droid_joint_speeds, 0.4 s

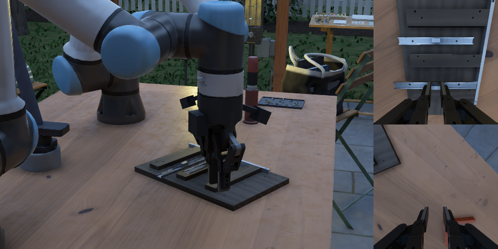R joints -2 1 119 120 90 -42, 507 -299 912, 0 0 -100, 64 -77 0, 29. L joints 34 19 109 128 90 5, 436 1 840, 0 0 -100, 50 87 0, 17. Camera 687 -1263 1324, -23 92 -31, 97 24 0

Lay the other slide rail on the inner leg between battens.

[0.00, 0.00, 0.00, 0.00, 0.00, 0.00, 0.66, 0.00, 0.04, 0.03, 0.07, 0.00, 0.00, 0.93]
